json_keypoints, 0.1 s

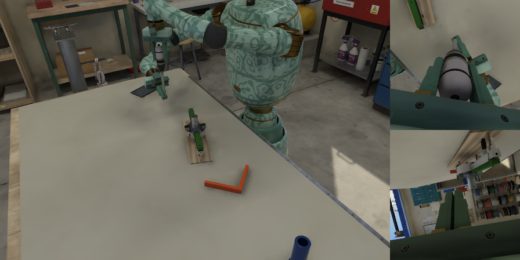R 522 -51 119, 0 92 -39, -100 0 0, 2. L 522 -39 310, 0 0 -100, 73 -68 0, 36. Base. Camera 908 1126 779, -34 -75 -57, -90 44 -5
{"right": {"points": [522.4, -160.9, 166.5, 533.3, -50.6, 119.4, 511.6, -50.5, 119.4]}, "left": {"points": [522.1, -39.1, 430.4, 542.9, -58.3, 310.4, 501.6, -20.2, 310.3]}, "base": [0.0, 0.0, 0.000]}

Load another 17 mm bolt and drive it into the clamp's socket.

{"right": {"points": [523.0, -161.0, 174.0, 533.0, -50.7, 126.8, 513.0, -50.7, 126.8]}, "left": {"points": [521.9, -39.0, 431.5, 529.8, -46.3, 311.5, 514.4, -32.2, 311.4]}, "base": [0.0, -0.1, 0.000]}
